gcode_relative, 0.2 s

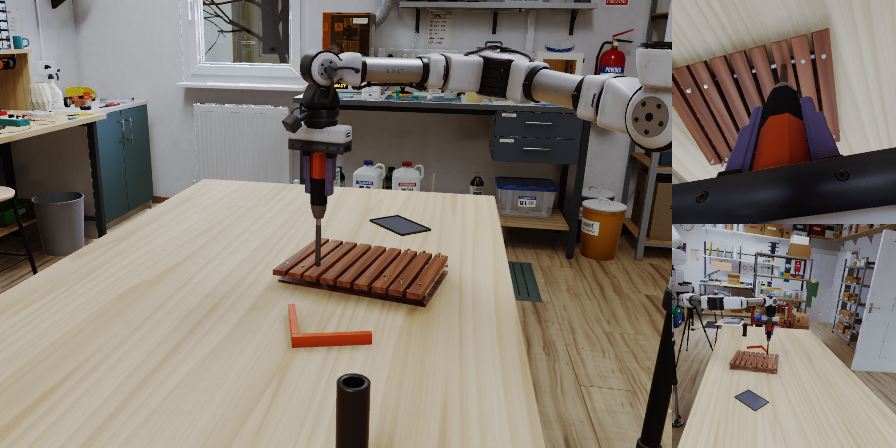R 812 -120 207, 1 0 -100, 97 -24 1, 31. Base. Camera 604 1042 494, 14 -95 -29, -99 -15 1

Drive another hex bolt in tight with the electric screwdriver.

G91 G1 X0.0 Y0.0 Z0.0 A0.0 B0.0 C0.0 S0.0
